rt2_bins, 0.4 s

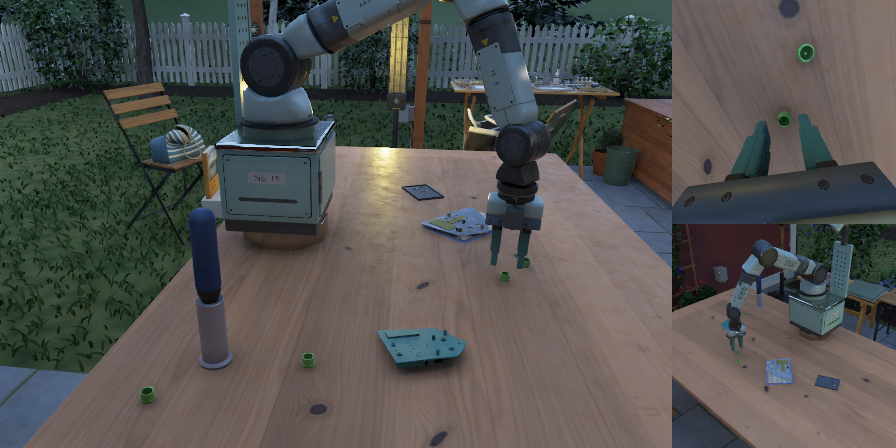R 466 -167 806, 0 1 -100, 98 -18 0, 36. Camera 261 -1102 1241, -12 92 -38, 99 13 0

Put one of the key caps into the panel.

0 128 128 123 128 128 128 157
